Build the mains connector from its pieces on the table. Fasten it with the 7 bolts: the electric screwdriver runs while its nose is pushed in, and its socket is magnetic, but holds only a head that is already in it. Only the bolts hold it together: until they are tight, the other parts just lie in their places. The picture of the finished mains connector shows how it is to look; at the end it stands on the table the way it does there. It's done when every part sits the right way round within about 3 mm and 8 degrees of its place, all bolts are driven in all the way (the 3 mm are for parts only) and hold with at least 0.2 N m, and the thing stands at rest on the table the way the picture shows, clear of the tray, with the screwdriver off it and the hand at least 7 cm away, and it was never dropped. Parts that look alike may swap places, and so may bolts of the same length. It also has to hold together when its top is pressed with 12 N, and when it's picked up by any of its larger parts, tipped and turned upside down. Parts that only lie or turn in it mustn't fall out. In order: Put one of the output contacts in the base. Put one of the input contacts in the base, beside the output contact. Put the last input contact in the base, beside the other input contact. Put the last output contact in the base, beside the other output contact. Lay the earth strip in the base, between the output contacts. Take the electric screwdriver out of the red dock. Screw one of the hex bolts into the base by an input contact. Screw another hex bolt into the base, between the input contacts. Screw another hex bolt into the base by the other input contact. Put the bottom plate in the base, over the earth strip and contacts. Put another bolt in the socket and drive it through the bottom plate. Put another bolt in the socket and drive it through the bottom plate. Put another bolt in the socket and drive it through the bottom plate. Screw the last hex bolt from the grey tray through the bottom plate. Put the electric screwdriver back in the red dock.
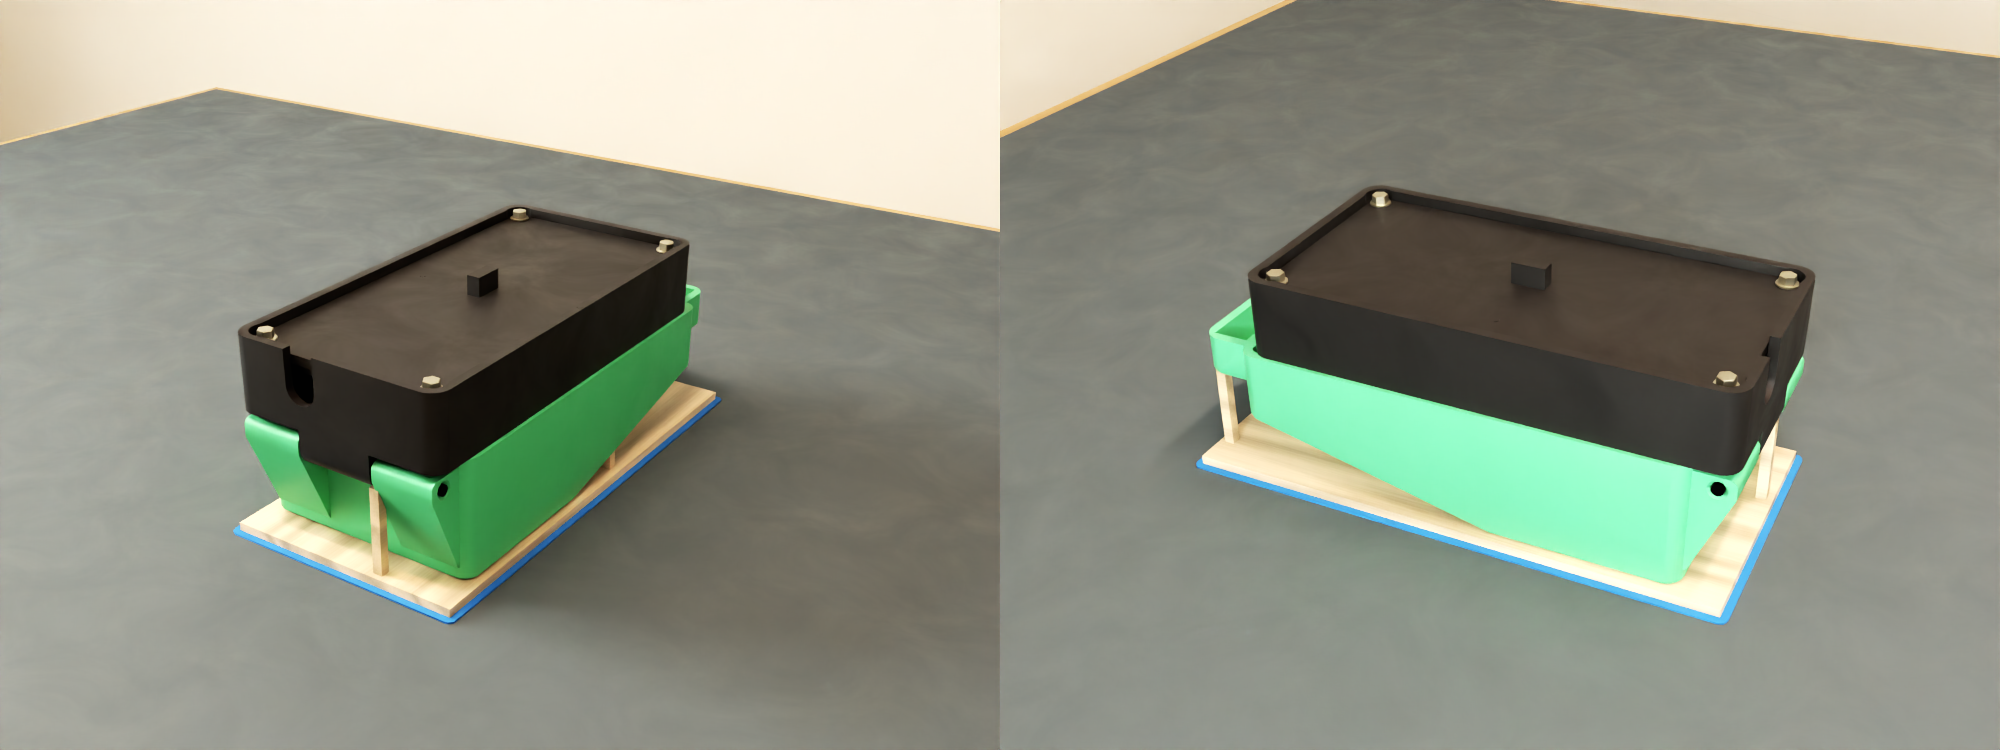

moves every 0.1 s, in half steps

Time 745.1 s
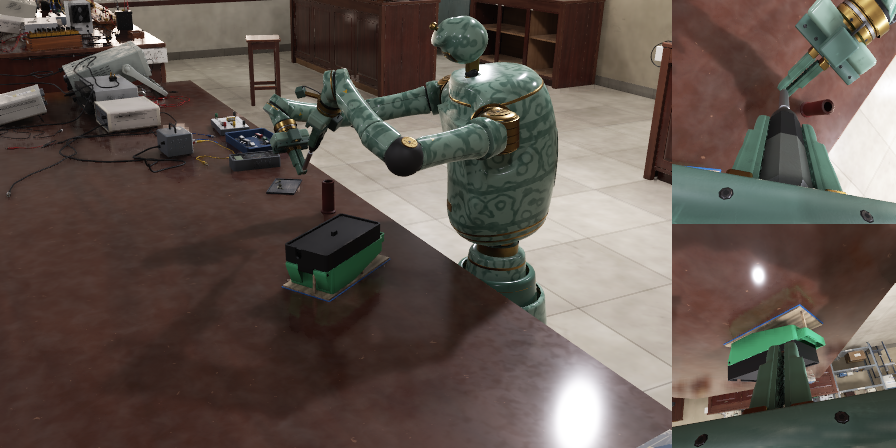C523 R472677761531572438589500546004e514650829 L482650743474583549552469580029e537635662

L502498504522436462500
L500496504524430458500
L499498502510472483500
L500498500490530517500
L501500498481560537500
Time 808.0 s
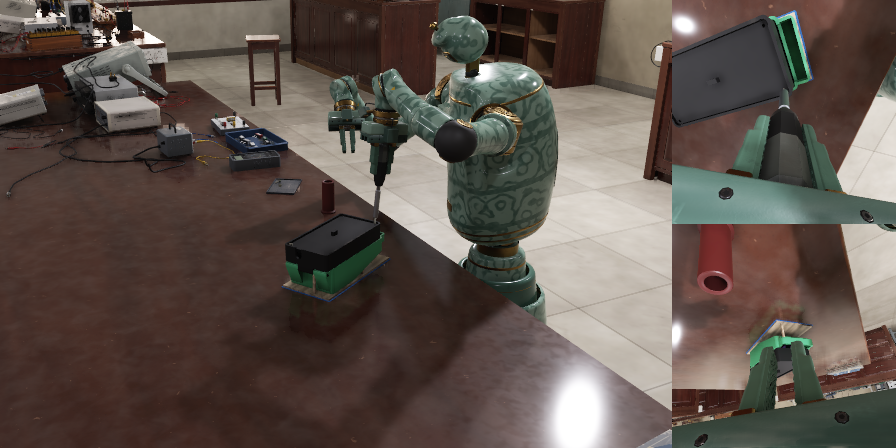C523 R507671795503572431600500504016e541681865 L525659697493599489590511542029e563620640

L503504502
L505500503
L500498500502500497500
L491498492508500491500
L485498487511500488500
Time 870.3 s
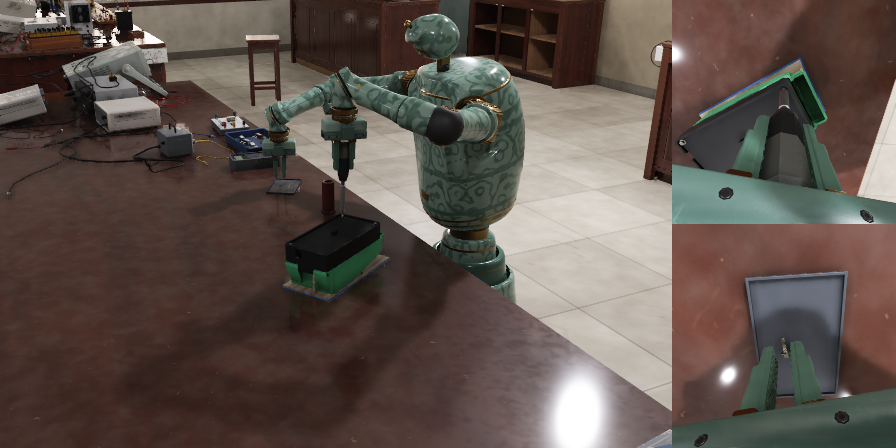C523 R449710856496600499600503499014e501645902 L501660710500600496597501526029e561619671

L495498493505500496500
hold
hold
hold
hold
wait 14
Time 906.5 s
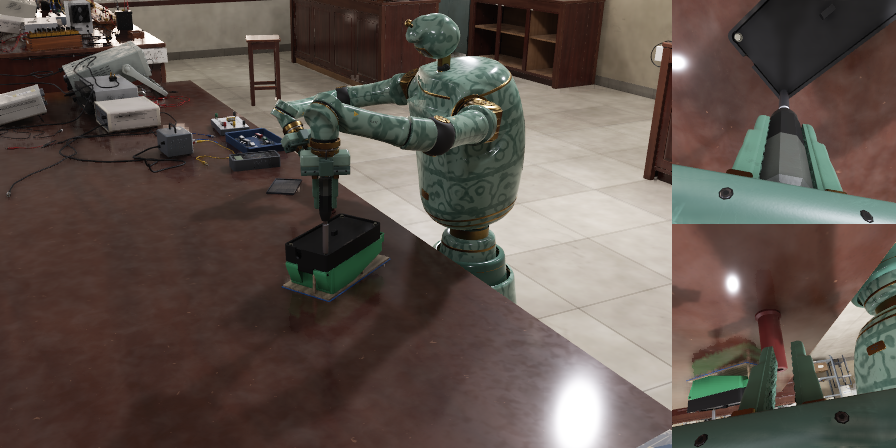C523 R477692821542572444580500560016e503654901 L491663647500600497600500508029e556626673

hold
L502508501
L503510499
hold
L500510500
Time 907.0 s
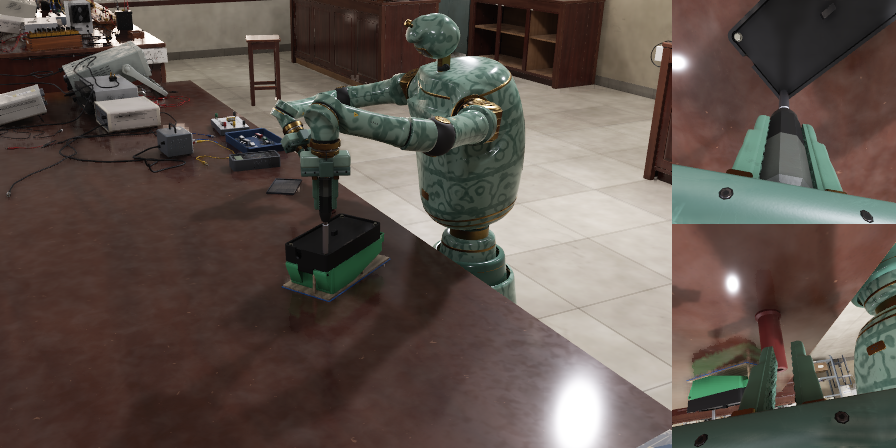C523 R477693821542572444580500560016e503654901 L491663647500600497600500508029e556626672

L500510500501500498500
hold
hold
hold
L502510501
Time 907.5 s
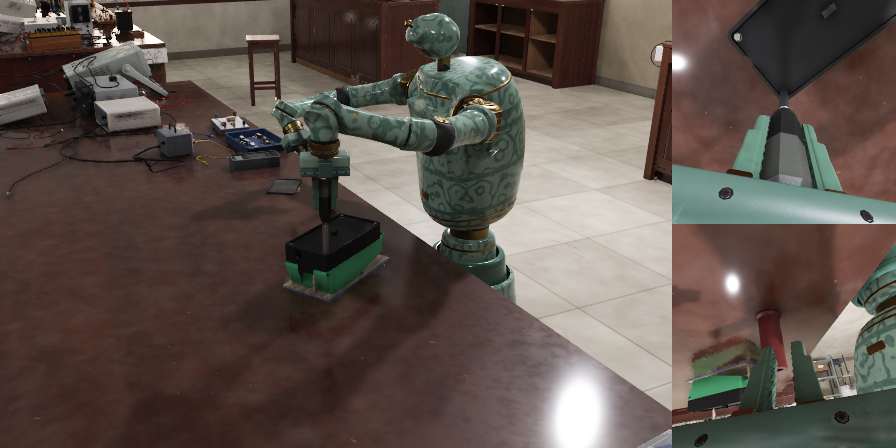C523 R477693821542572444580500560016e503654901 L491664647500600497600500508029e556626673

hold
hold
L501510498
hold
hold
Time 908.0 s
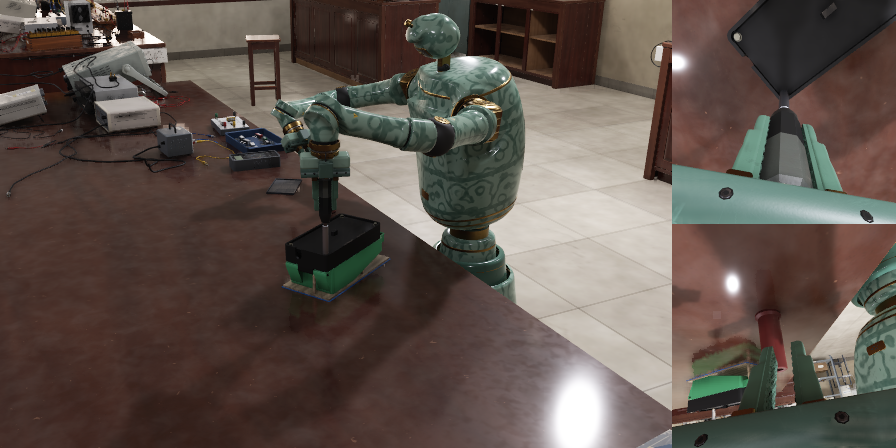C523 R477692821542572444580500560016e503654901 L491664647500600497600500508029e556627673

L502510501
L502510501
hold
L501510498
hold
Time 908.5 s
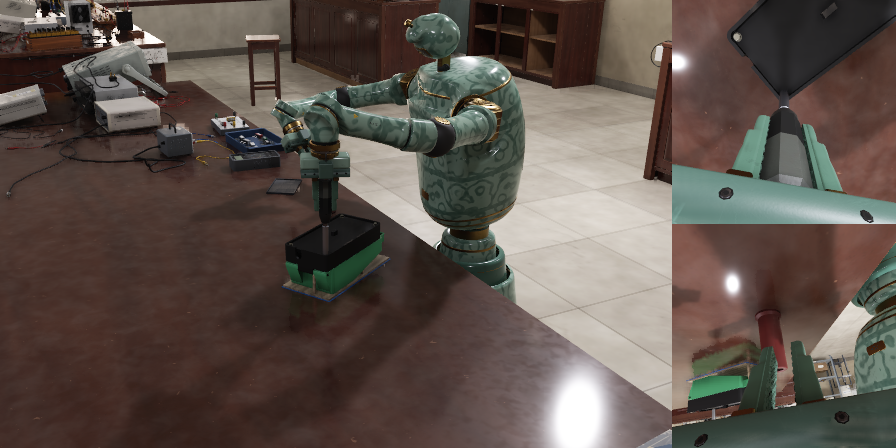C523 R477692821542572444580500560016e503654901 L491664647500600497600500509029e556627672

hold
L502510501
hold
L501510498
L501510498
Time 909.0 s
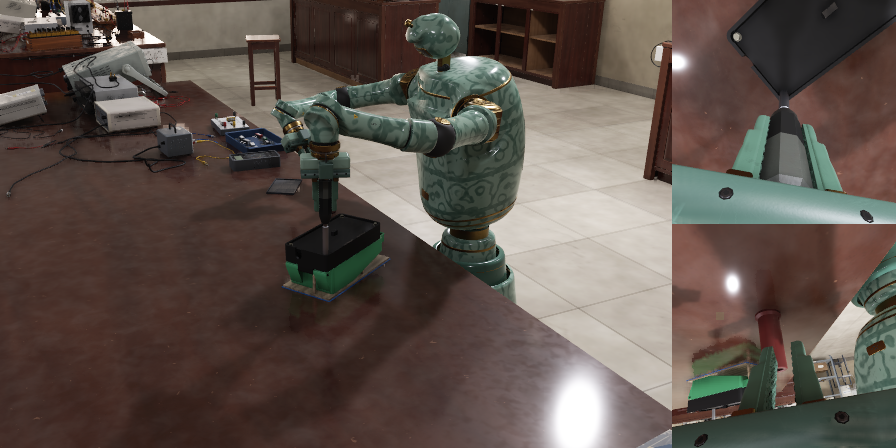C523 R477692821542572444580500560016e503654901 L491665647500600497600500509029e556627672

L502512501
hold
hold
hold
hold
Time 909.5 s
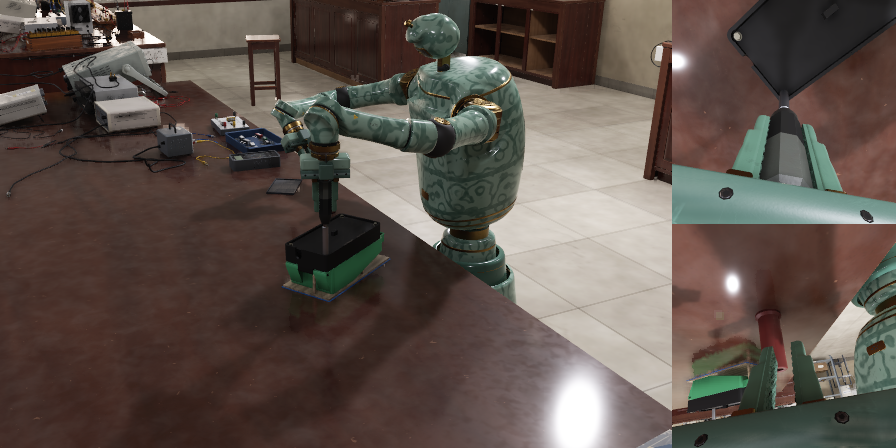C523 R477693821542572444580500560016e503654901 L491665647500600497600500510029e556627672

hold
hold
hold
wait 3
Le488536505
Re501508498
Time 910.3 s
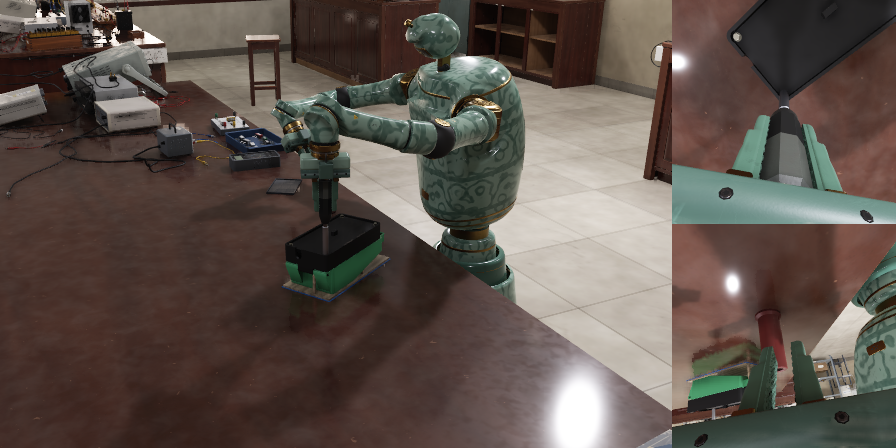C523 R477692821542572444580500560016e503654901 L491665647500600496600500508029e555630673

L501512498
hold
hold
hold
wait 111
L502504501
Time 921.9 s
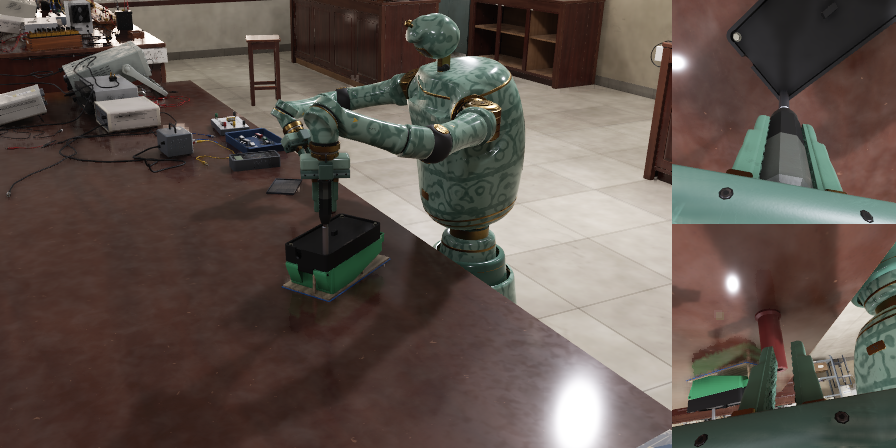C523 R477692821542572444580500560016e503655901 L491665647500600497600500508029e555631673

L502496501
L501480505
L501466514
L501454538
L502456561500498500500
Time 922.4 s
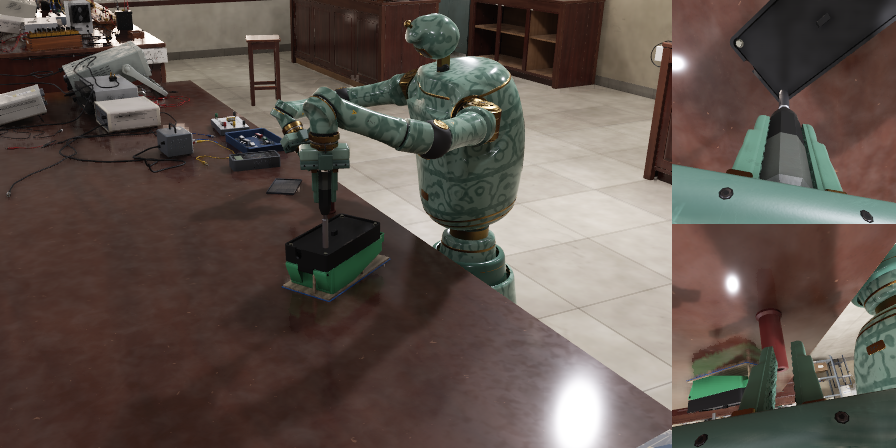C523 R477692821542572444580500560016e503655901 L491658651500600497600500509029e555627673

L502468582e518472492
L501480595
L503484600503498499500
L502484602
L502486602503498499500
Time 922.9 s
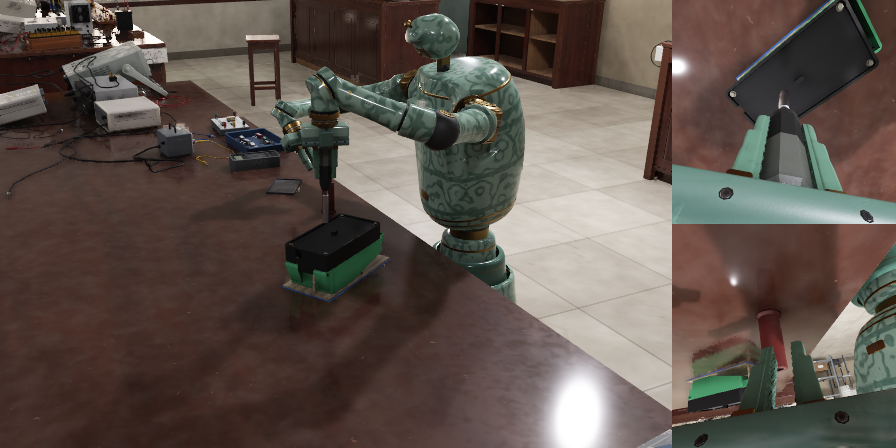C523 R477692821542572444580500560016e503655901 L491653676501600497599500510029e558622672

L501488604501498498500
L501492607
L502494605500498500500
L502496605
L502498605502498501500
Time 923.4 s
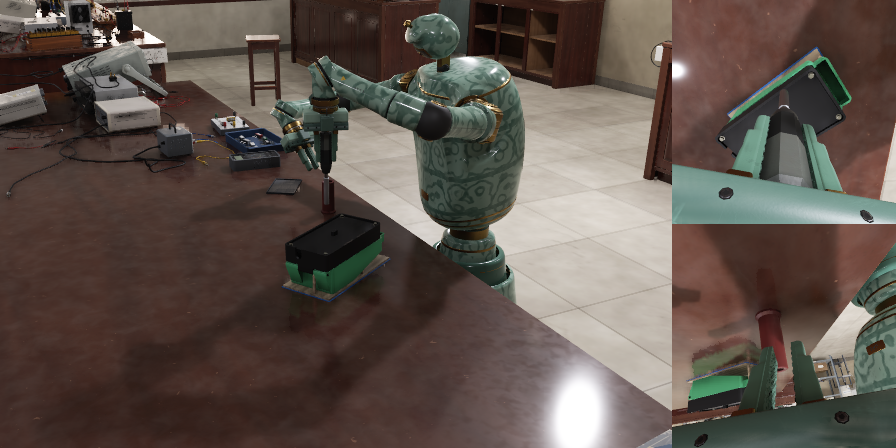C523 R477692821542572444580500560016e503655901 L491651703501600497599499512029e553617676

L502496602
L502496602500498500500
L501498604501498498500
L501498604503498499500
L501498604502498501500
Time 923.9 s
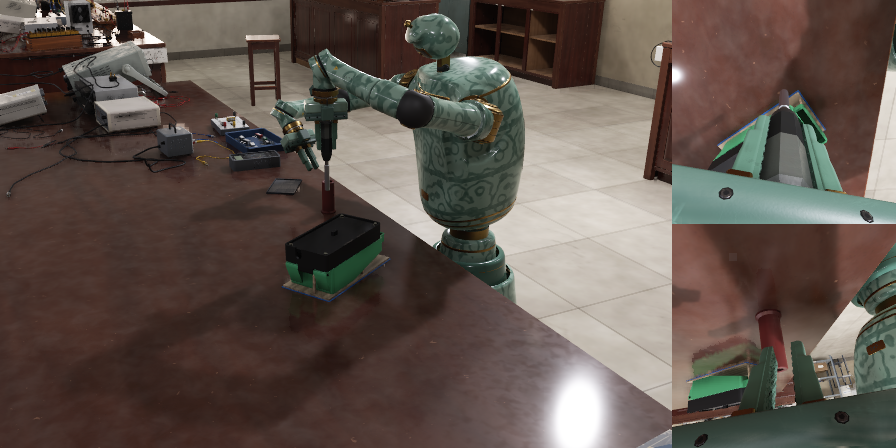C523 R477693821542572444580500560016e503655901 L490651731502600497599499514029e543612686

L502500602
L502502605500498500500
L500502606e455494562
Re500498500 L501504604502498501500
L499508603502498501500e459504568
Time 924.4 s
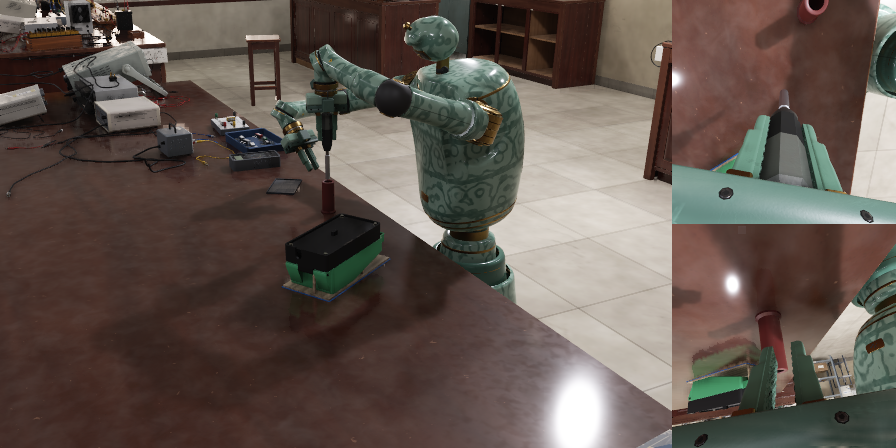C523 R477693821542572445580500560016e502656901 L490653756502600497599499515029e532609702

Re503494499 L501508604
L502516602500498500500
L501514599
L503520592502498501500e473516572
Re502500501 L501526572
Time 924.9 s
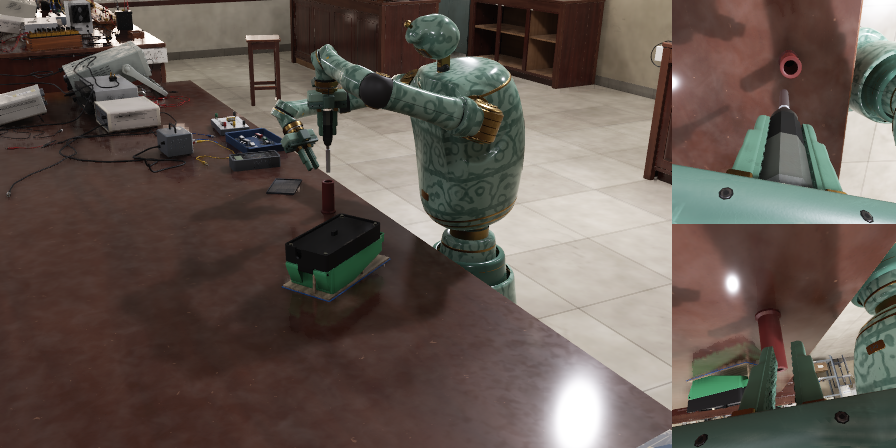C523 R477693821542572444580500560016e502656901 L491657786502600497598499517029e523610723

L498530547
L504522525
L502520508
L497508501
hold
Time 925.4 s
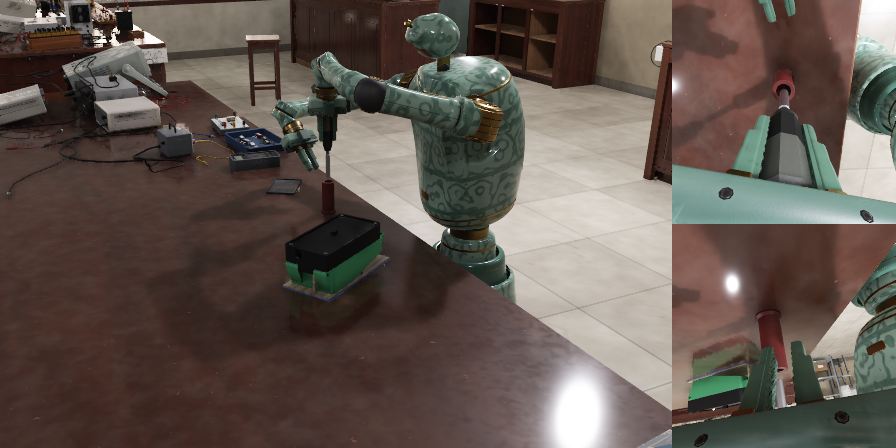C523 R477693821542572444580500560016e503655901 L490664793502600497598499517029e521613728

L503496499
hold
hold
hold
hold
hold
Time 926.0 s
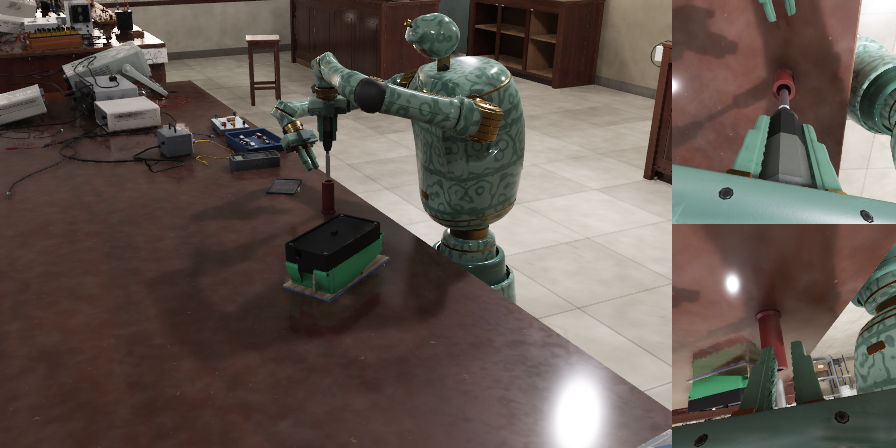C523 R477693821542572444580500560016e503655901 L490663793502600497598499517029e521613728

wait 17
L503502499
L500508500
L500520500
L502532501
L504544500
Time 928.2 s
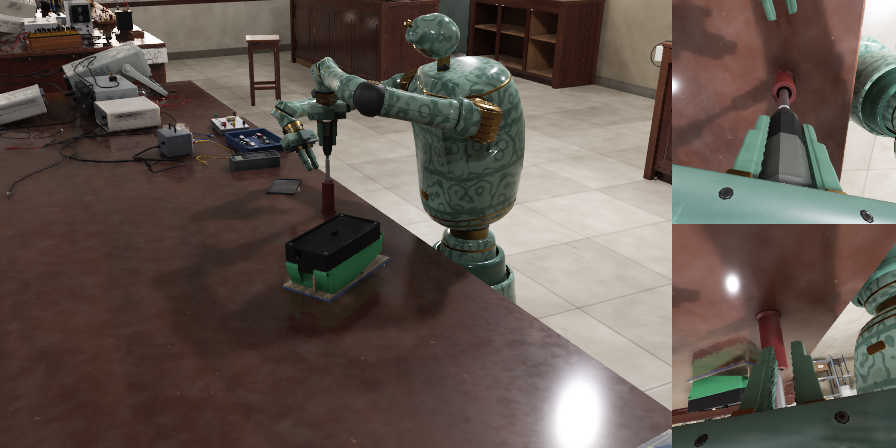C523 R477693821542572444580500560016e503655901 L490667793502600497598499517029e520616728

L504552500e491544495
L502558501
L502558501
L503554502
L503546499
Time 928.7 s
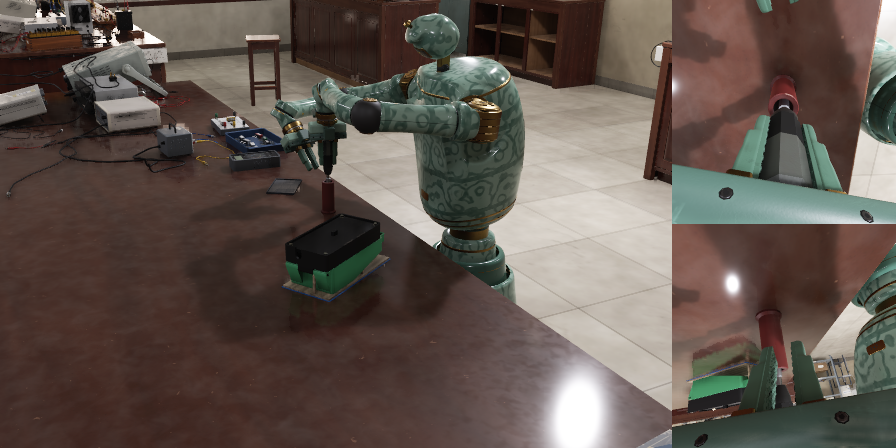C523 R477693821542572444580500560016e503655901 L490684793502600497598499517029e518628727

L501534498
L501524498
L502514501
L500508500499500502500
hold
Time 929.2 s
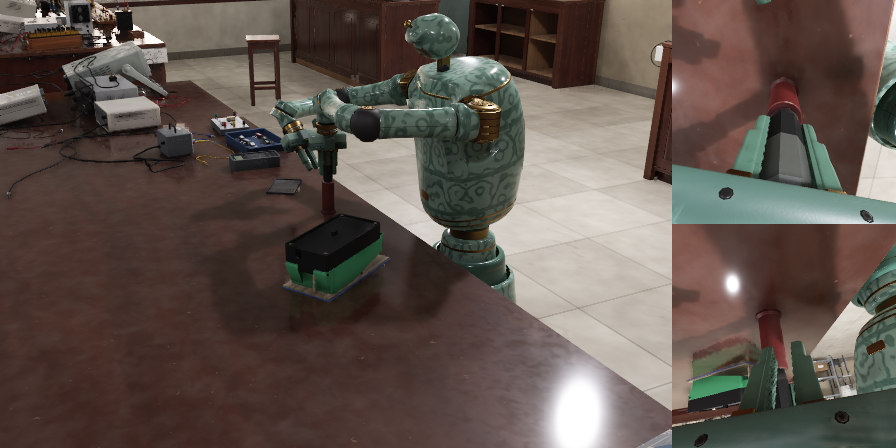C523 R477692821542572444580500560016e503655901 L490691793501600497598499518029e518632726

L502500501
hold
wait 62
L502500501502500501527
hold
hold
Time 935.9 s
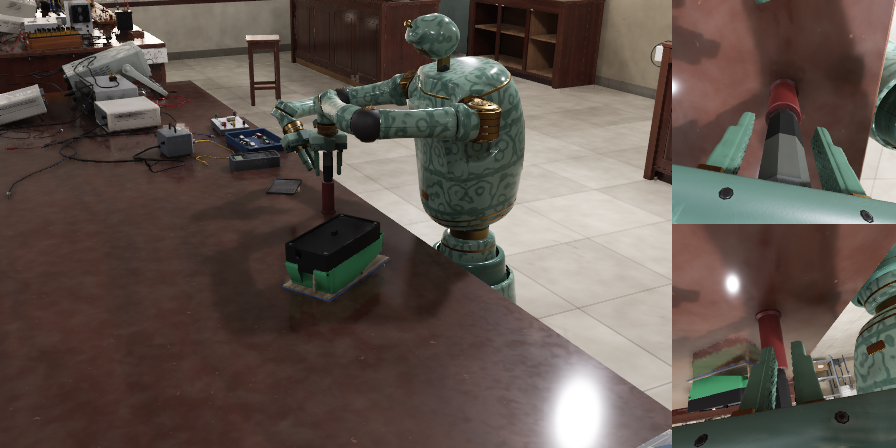C523 R477693821542572444580500560016e503655901 L490691793501600497598500517056e518632726

hold
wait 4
L500496500
L500482500
L502464501
L502440501
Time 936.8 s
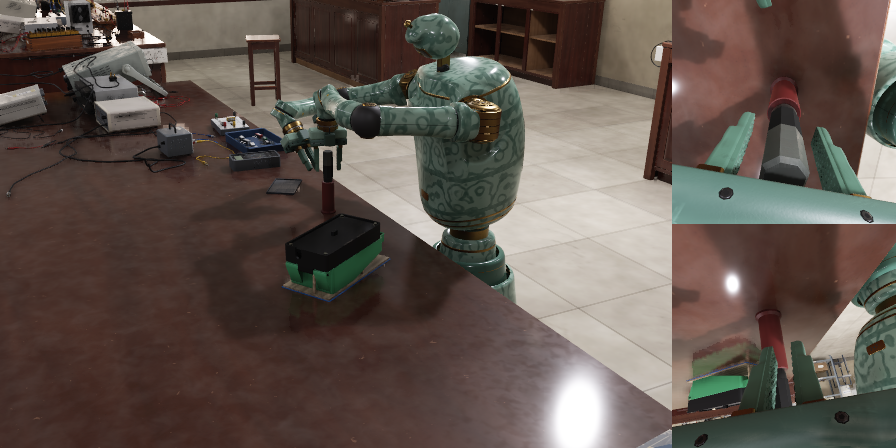C523 R477693821542572444580500560016e503655901 L490687793501600497598500517056e518630726

L501420498
L501412498
L502418501
L502438501
L502458501
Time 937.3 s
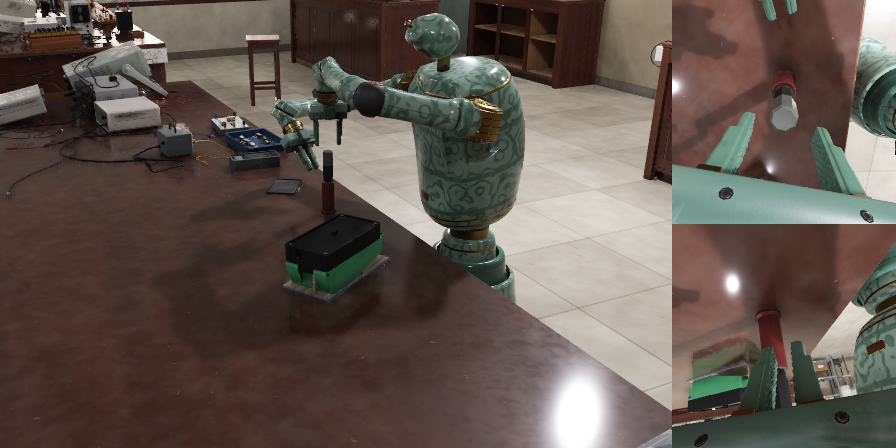C523 R477693821542572444580500560016e503655901 L490666793500600497598500517056e520616727

L500478500
hold
hold
hold
hold
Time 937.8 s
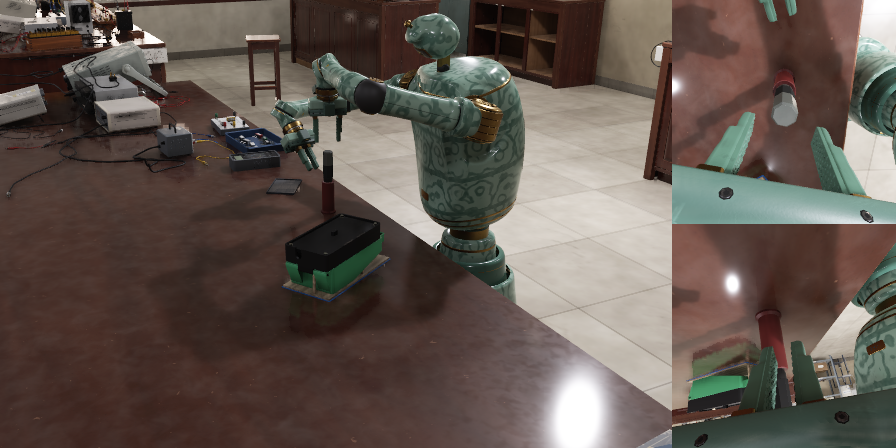C523 R477693821542572444580500560016e503655901 L490664793501600497598500517056e521614727

hold
hold
hold
hold
hold
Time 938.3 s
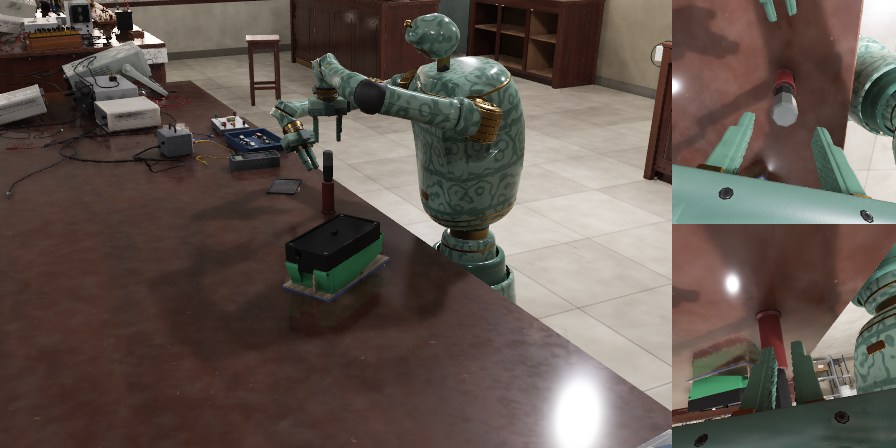C523 R477693821542572444580500560016e503655901 L490664793501600497598500517056e521614727

done
